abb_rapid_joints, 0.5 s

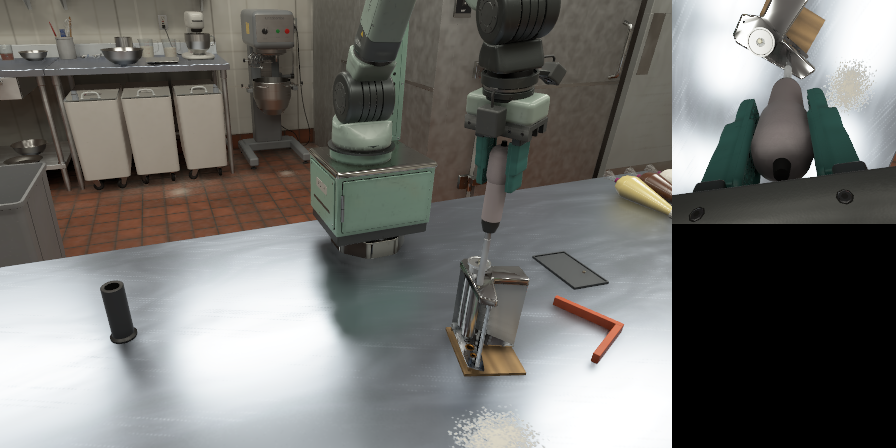R joints 0 25 -3 94 10 65 61, 480 -23 352, -5 14 -99, 93 36 0, 35. Camera 975 -466 579, -84 32 -44, 35 94 1
MoveAbsJ [0.4,25.0,-3.3,93.6,10.0,64.9,61.3], vmax, fine, tool0;
g_MoveTo 35.5;

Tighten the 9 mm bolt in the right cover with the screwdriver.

MoveAbsJ [0.0,25.3,-3.4,93.0,9.6,64.9,61.8], vmax, fine, tool0;
g_MoveTo 25.5;
